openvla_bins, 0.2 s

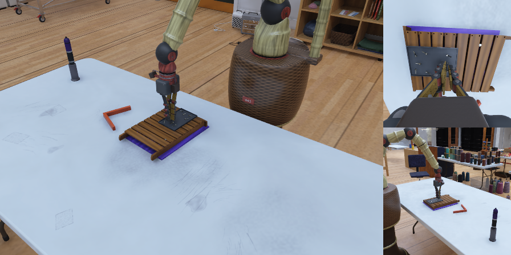R -94 -49 1373, 0 82 58, -58 47 -66, 6. Base. Camera 828, 0 -82 -58

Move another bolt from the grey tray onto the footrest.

100 132 125 128 146 139 7 128 128 128
